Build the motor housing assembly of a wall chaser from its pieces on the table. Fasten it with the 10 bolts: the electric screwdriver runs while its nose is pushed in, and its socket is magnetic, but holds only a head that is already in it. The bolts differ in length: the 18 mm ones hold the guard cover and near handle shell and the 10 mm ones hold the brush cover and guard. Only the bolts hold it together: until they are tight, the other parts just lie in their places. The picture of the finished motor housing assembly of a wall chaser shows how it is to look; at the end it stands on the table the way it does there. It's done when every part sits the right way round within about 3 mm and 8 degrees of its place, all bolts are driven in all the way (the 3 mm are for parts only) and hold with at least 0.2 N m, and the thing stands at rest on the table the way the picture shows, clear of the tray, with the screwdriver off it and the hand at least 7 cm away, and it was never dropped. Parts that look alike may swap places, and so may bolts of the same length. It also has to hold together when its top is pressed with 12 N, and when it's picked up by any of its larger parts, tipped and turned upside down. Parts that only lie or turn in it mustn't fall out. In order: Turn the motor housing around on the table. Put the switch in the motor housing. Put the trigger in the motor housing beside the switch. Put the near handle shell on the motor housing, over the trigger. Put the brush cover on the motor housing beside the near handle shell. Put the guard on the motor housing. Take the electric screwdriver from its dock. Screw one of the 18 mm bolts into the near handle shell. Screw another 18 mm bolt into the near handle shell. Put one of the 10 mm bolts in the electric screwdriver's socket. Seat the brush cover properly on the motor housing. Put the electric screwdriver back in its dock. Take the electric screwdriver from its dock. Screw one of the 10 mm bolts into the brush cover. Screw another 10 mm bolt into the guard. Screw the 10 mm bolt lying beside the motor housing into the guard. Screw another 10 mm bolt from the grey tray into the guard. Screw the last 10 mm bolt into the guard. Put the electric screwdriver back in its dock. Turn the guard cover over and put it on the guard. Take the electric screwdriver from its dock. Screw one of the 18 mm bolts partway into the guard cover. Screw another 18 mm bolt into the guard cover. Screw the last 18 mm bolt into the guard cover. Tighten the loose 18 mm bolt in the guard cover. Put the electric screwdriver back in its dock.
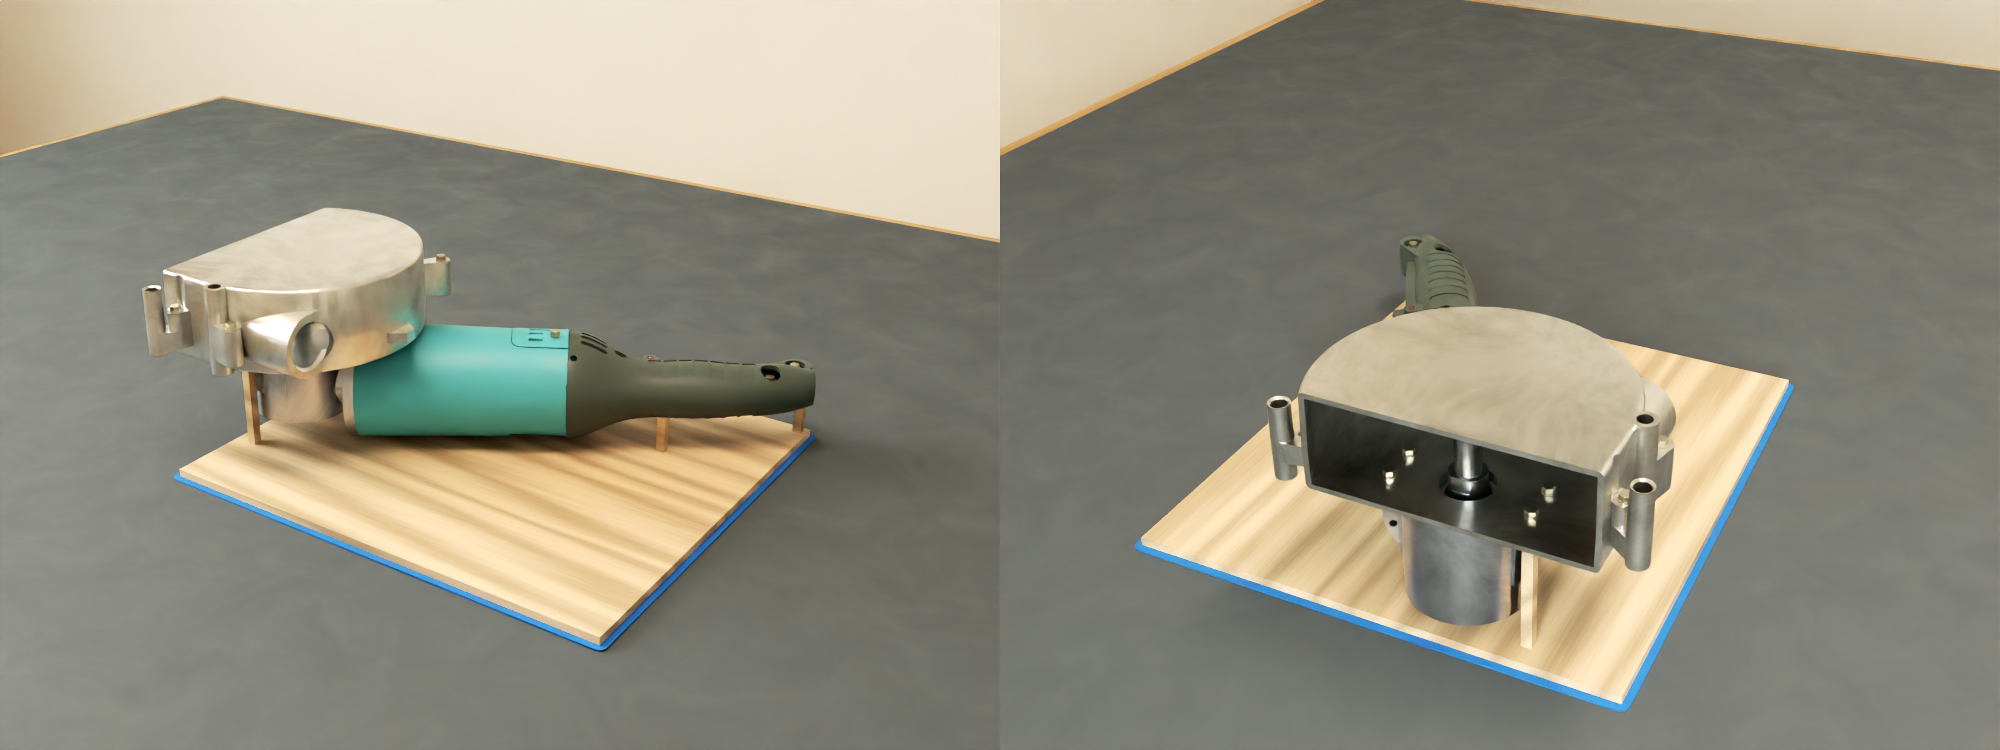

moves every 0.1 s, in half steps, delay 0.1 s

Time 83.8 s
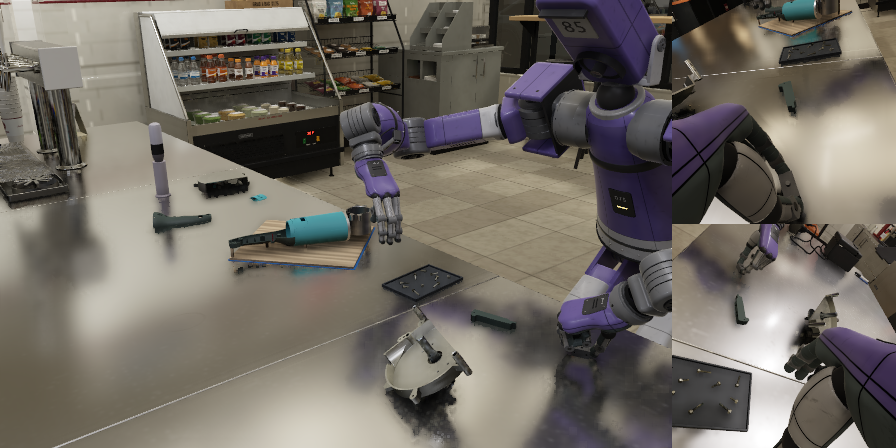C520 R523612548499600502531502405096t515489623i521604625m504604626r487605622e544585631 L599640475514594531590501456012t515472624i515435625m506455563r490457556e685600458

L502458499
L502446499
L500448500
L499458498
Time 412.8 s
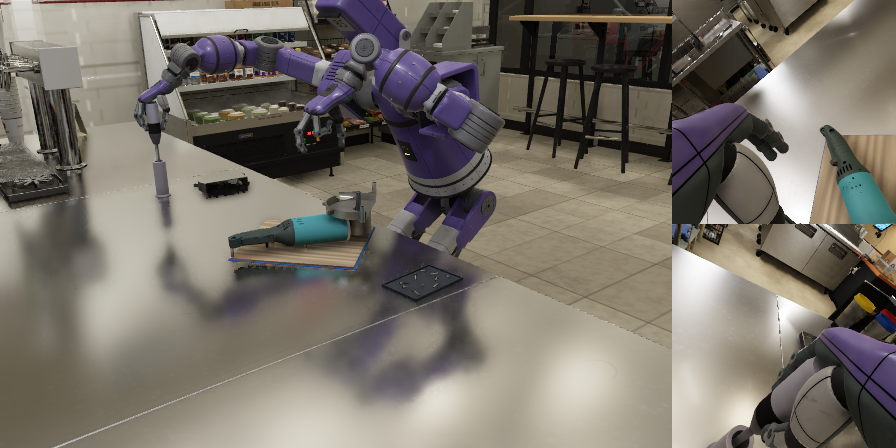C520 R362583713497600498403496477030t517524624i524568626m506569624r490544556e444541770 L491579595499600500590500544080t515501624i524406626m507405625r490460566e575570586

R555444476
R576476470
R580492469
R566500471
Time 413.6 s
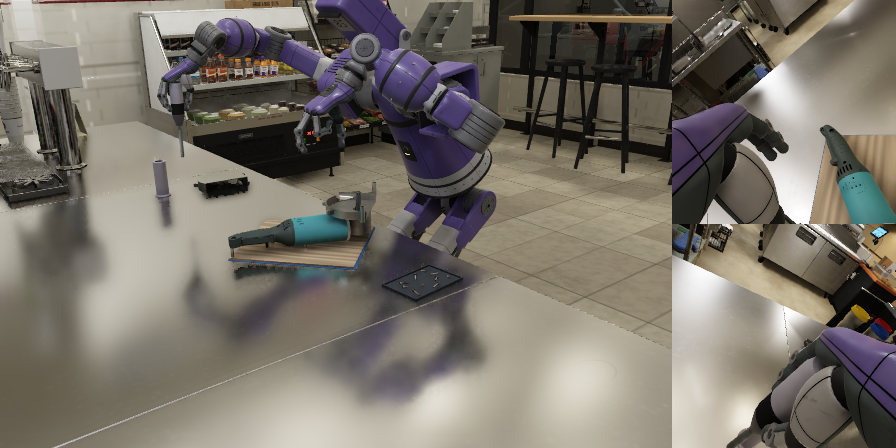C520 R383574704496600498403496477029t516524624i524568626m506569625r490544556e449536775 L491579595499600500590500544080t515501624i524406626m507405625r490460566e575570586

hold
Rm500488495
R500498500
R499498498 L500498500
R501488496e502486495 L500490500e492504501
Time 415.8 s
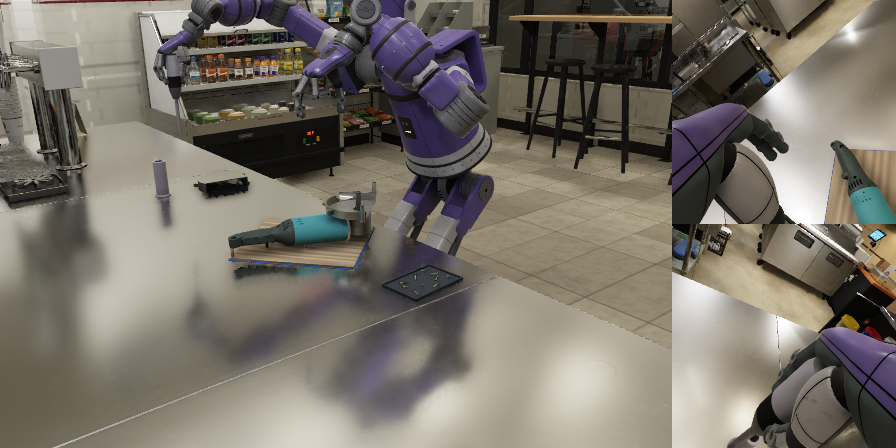C520 R383554704497600498403496477029t515524624i524568626m506569625r490544556e454509771 L491559595499600500590501544080t515501624i524406626m507405625r490460566e567561589

B498513500
B496521501
B495526501
B495529501
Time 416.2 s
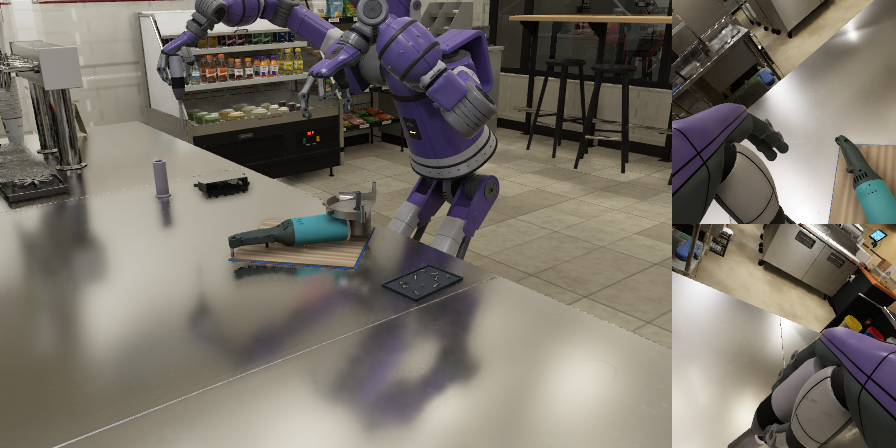C520 R388554699497600498403496477029t515524624i524568626m506569625r490544556e457509768 L495559590499600500590501544080t515501624i524406626m507405625r490460566e571561586

B495529500
B495527500
B496521501
B497514501
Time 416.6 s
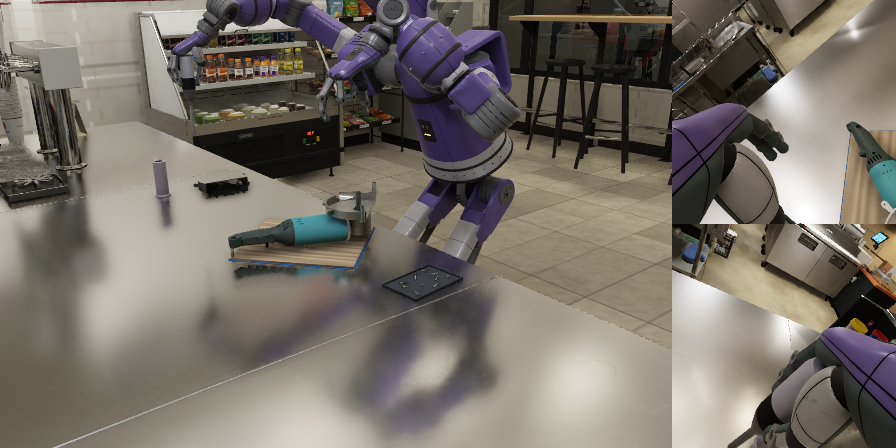C520 R397554690497600498403496477029t515524624i524568626m506569625r490544556e467509759 L505559581499600500590501544080t515501624i524406626m507405625r490460566e580561577

B499506501
B500500510
B500498527
B500499544
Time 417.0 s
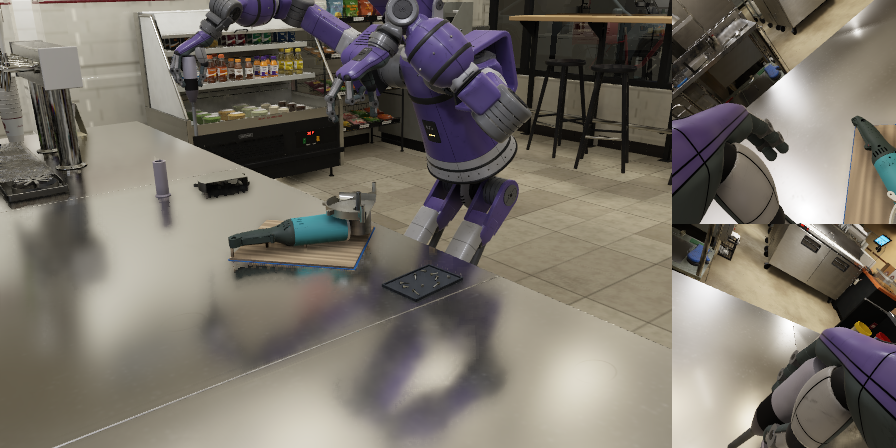C520 R399554682497600498404496473029t515524624i524568626m506569625r490544556e467509752 L511559578499600500588501548080t515501624i524406626m507405625r490460566e588561575

L503500497 B500500555
B500501557
B500501552
B500500540
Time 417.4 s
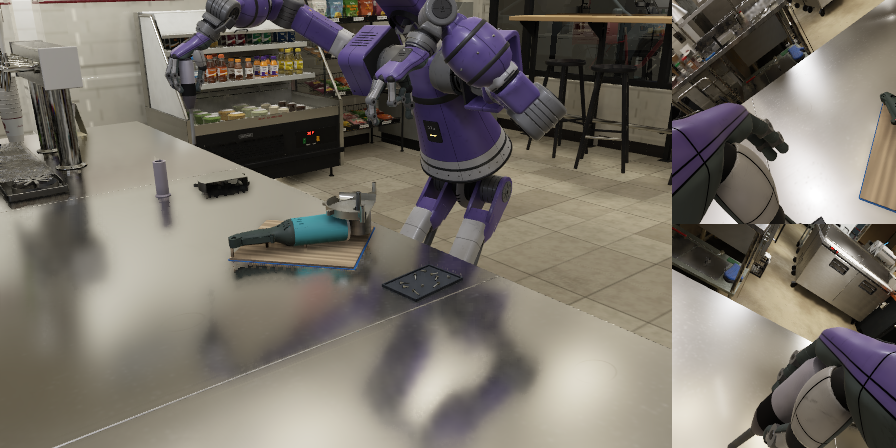C520 R404554656497600498409496460029t515524624i524568626m506569625r490544556e462509738 L530559569499600500580501560080t515501624i524406626m507405625r490460566e604561578

B500500522
Rt504529490
hold
hold
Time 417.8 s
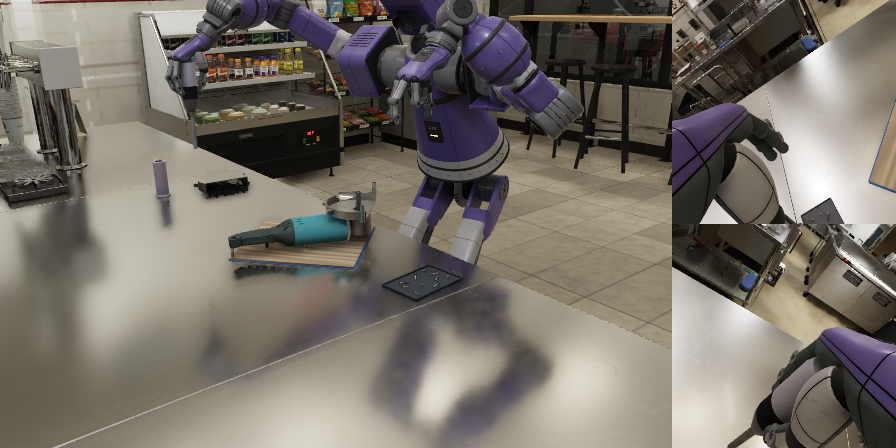C520 R407554647497600497411496455029t516524624i524568626m506569625r490544556e459509730 L538559567499600500576501564080t515501624i524406626m507405625r490460566e613561580

hold
Rt502529490
hold
hold
hold
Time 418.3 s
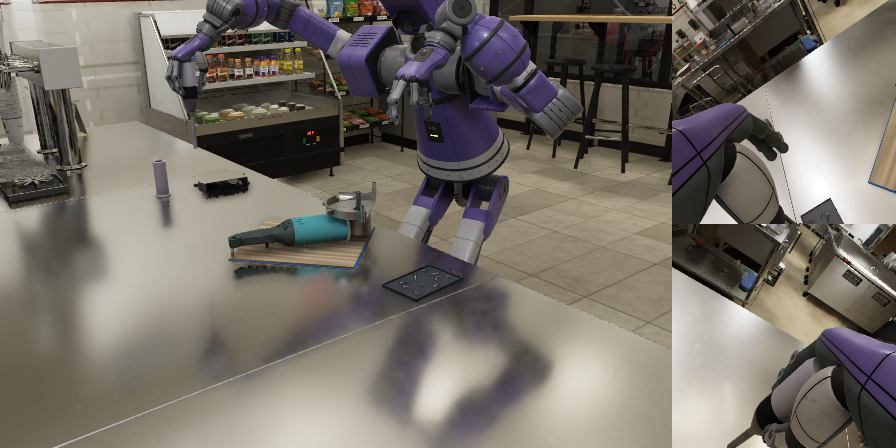C520 R407554647497600497411496455029t516524624i524568626m506569625r490544556e459509730 L538559567499600500576501564080t515501624i524406626m507405625r490460566e613561580

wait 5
Li499499500m499502500
Lt500503500i497496500m499516496
Lt500507499i494492499m498536482
Lt500510499i493491499m500545460
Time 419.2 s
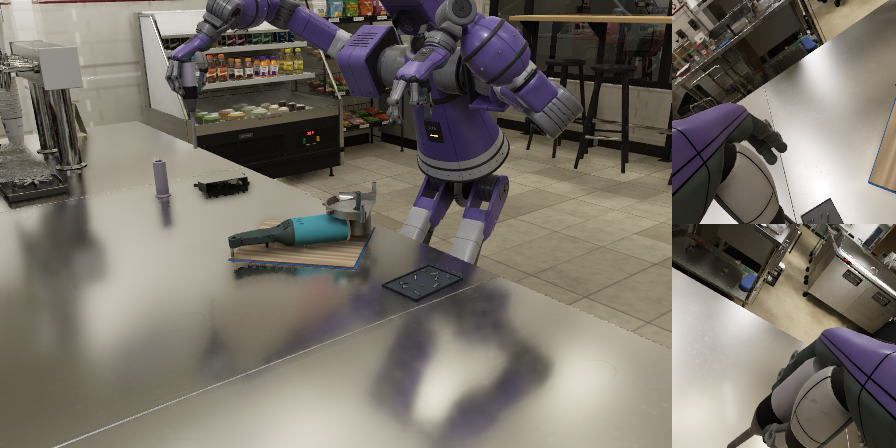C520 R407554647497600497411496455029t516524624i524568626m506569625r490544556e459509730 L538559567499600500576501564076t515504624i521401625m505426619r490460566e613561580

Lt501508499m501530457
Lt500504499i497498499m501512471
hold
Lm500501496
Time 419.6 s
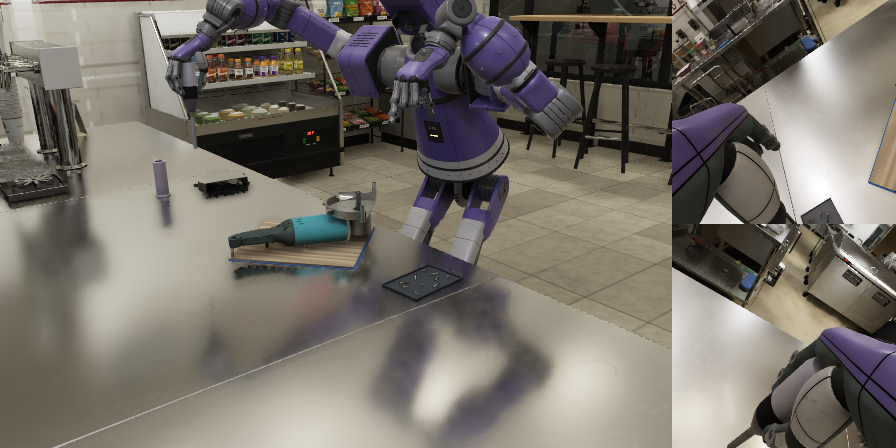C520 R407554647497600497411496455029t516524624i524568626m506569625r490544556e459509730 L538559567499600500576501564070t515512623i515397625m506456577r490460566e613561580

Li500497499
hold
hold
Rt502529490
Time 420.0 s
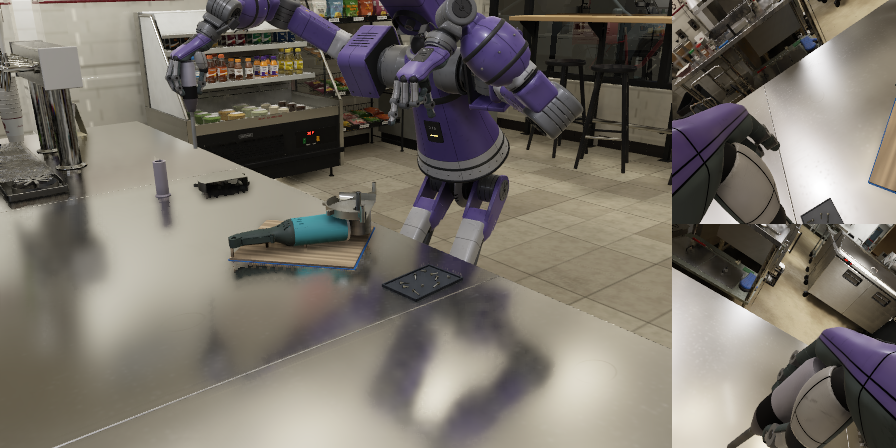C520 R407554647497600497411496455029t516524624i524568626m506569625r490544556e459509730 L538559567499600500576501564071t515512623i515395624m506456574r490460566e613561580

hold
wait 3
L502504499500498500500t500492501i500503501
L506524498501488504500t500486501i500509501e525502506
L511548496500476506500t500486499i500512501e547506511
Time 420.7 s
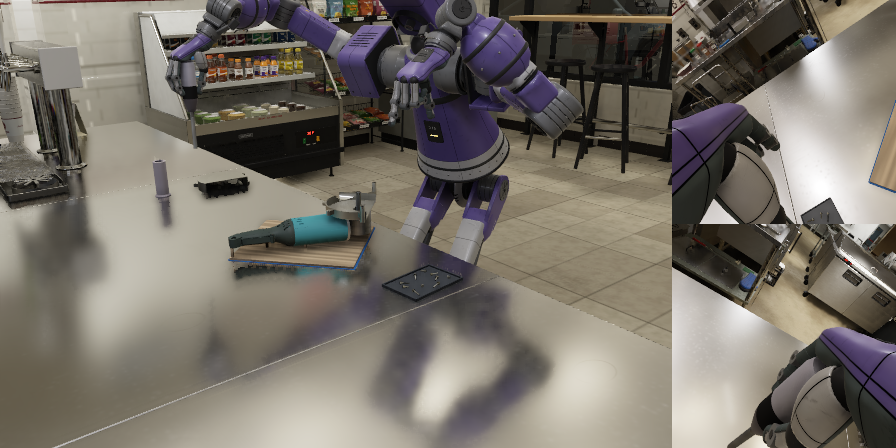C520 R407554647497600497411496455029t515524624i524568626m506569625r490544556e459509730 L538562567498600500574501567061t515504624i515400625m506456574r490460566e615561581

L518572491502464510500t500488493i500512497
L519588489504456511500t501487486i500512490
L519596489502450512500t501489485i501513483
L520600491503448514500t501490489i501510486
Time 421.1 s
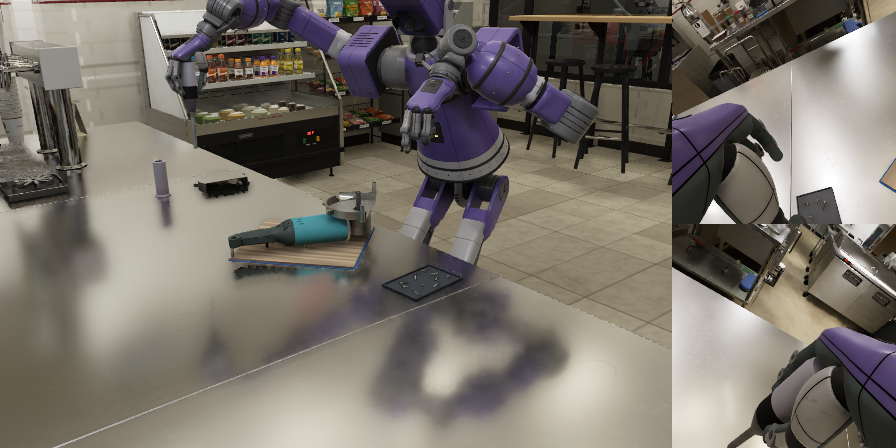C520 R407554647497600497411496455029t515524624i524568626m506569625r490544556e459509730 L541577565492600501553504585036t516488614i515417618m506456574r490460566e623565583

L522596490503450514500t501489495i501509493
L523598487502448512500t501490498i501510498e525530521
L523600487502448512500t501490500i501512500
L523602487503448514500i502512500
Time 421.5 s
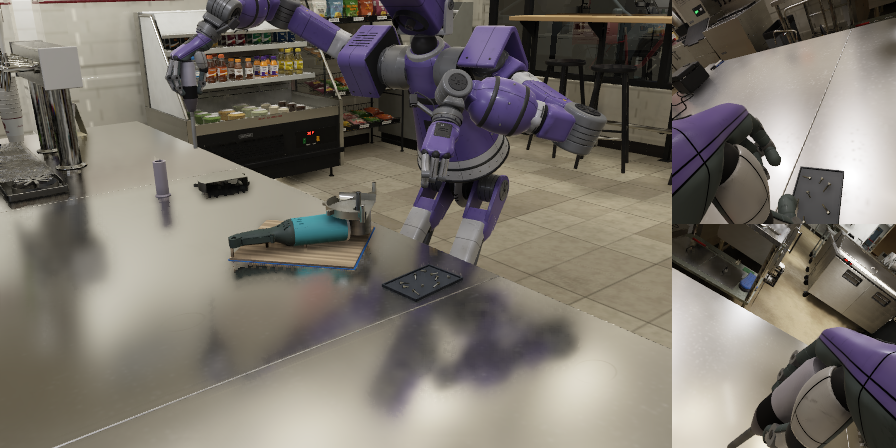C520 R407554647497600497411496455029t515524624i524568626m506569625r490544556e459509730 L545598563482598497517506598017t517475606i517430608m506456574r490460566e631573588

L526604488503448514500i500505500
L526604490502448512500t500496500i500505500
L524600489502448512500t499500500i500502500e492546518
L520594486504452511500t500502499i501506498m500500499r500500499
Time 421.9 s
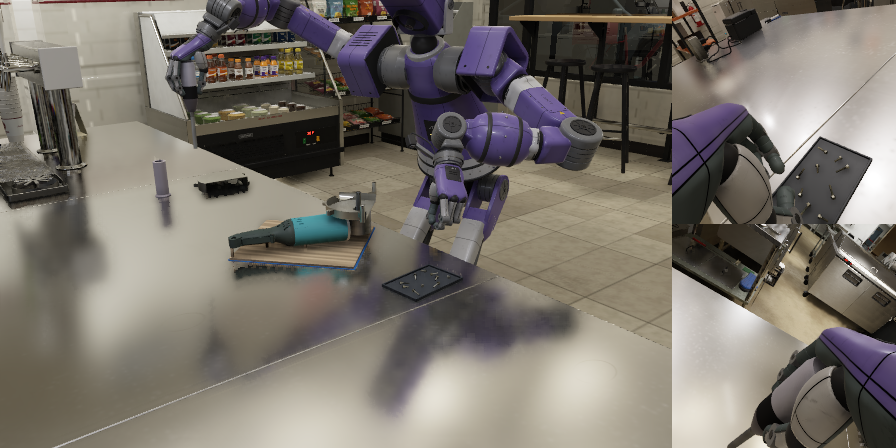C520 R407554647497600497411496455029t515524624i524568626m506569625r490544556e459509730 L550621560475596491477503597006t517468607i518439608m506457574r490460566e632582593

L513572489503466508500t501496497i502509496m500500497r500500497
L508552493499480504500t501491495i502511494m500500497
Rt502529490 L503526497499492503500t501491496m500500497r500500497
Lt500500502i499493504m500500502r500500503
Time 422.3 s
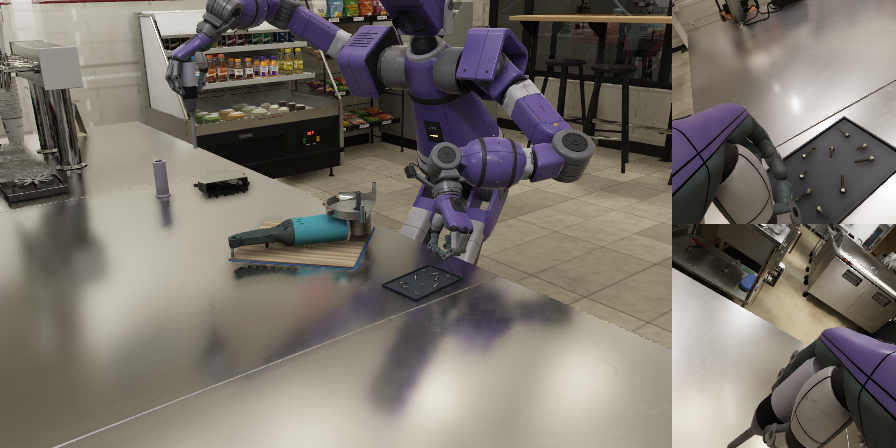C520 R407554647497600497411496455029t515524624i524568626m506569625r490544556e459509730 L553636557472595487456499590000t518462603i520450603m506457570r490460563e630591597

Li498491505m500500502
Lm500500502
Lm500500502
Lt500501501
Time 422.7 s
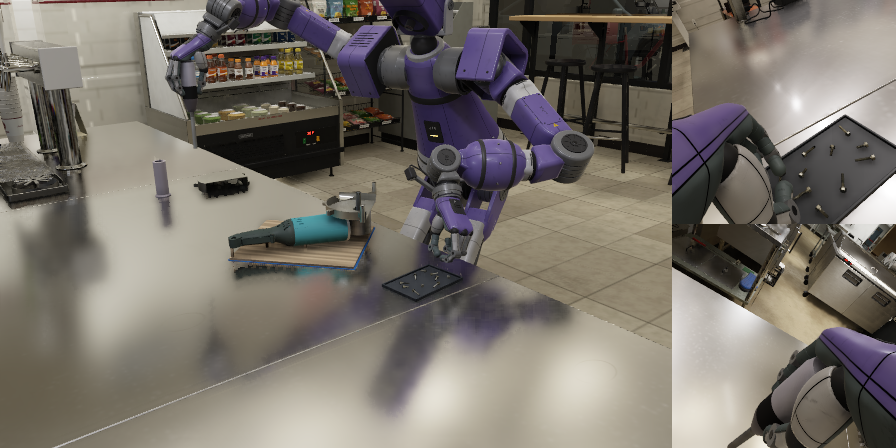C520 R407554647497600497411496455029t515524624i524568626m506569625r490544556e459509730 L553636557472595487456499590002t518466606i518441608m506457574r490460566e630591597

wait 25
Ri497482494
L497516497500498500500
L490534495
L490538495
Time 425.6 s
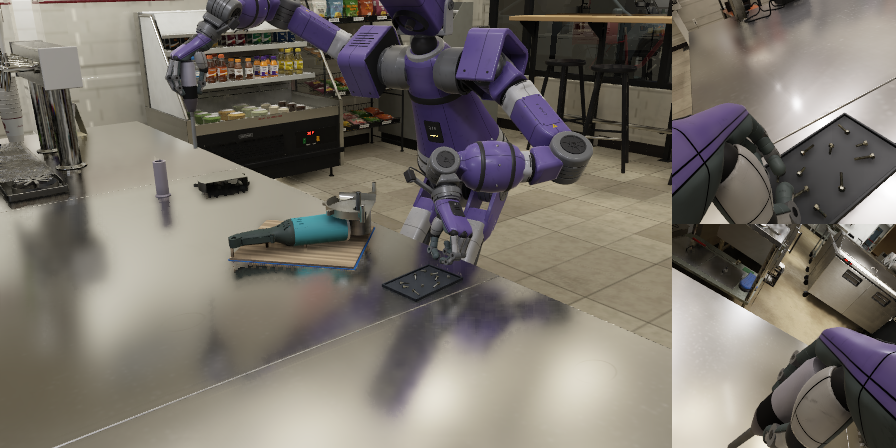C520 R407554647497600497411496455029t515524624i524568626m506569625r490544556e459509730 L552639557472595487455499589002t518466607i518441608m506457574r490460566e628593598

L496530499
L500520500
Rm500487494 L500510500
L498504501
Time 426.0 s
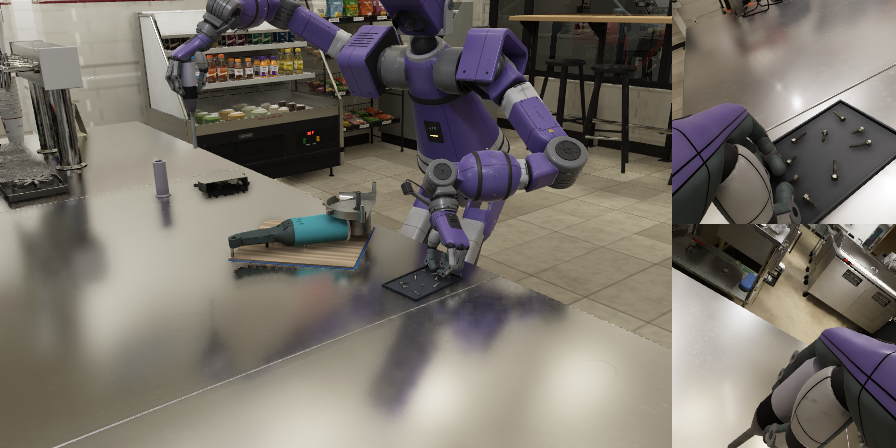C520 R407554647497600497411496455029t515524624i524568626m506569625r490544556e459509730 L551644557472595486455499589002t518466607i518441608m506457574r490460566e628594599

L498504501
hold
hold
L500502500502500499500
hold
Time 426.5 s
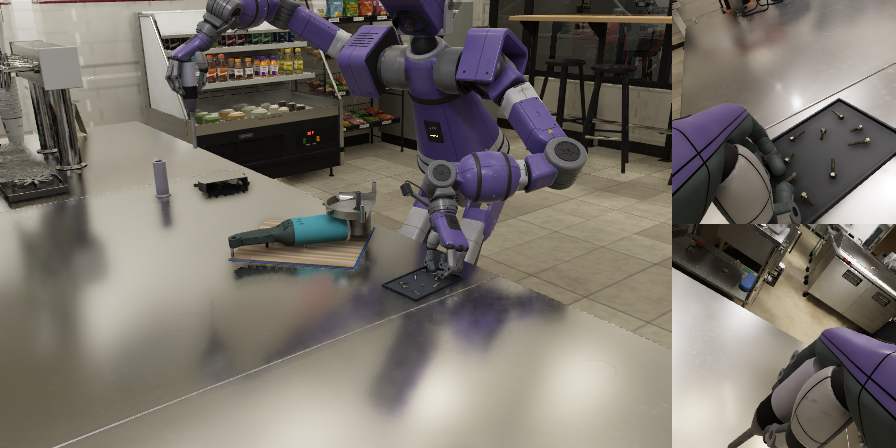C520 R407554647497600497411496455029t515524624i524568626m506569624r490544556e459509730 L551644557472595487455499589002t518465606i518441608m506457574r490460566e627595599

Lt499500500
hold
hold
Lt500501500
Li500499500
hold
hold
Lt500500501
Li500500501
hold
hold
hold
hold
Li499499501
hold
hold
Lt500501500
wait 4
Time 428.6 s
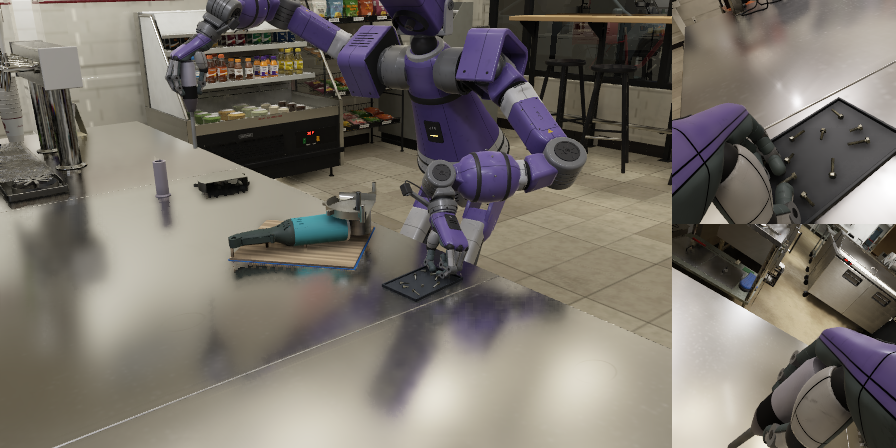C520 R407554647497600497411496455029t515524624i524568626m506569624r490544556e459509730 L551644557472595487455499589003t517466606i518440608m506457574r490460566e627595599

hold
Lt500499500i499499500
Le496530525
Rm500488495
L502502499i500501500
Lt500496500i501505500
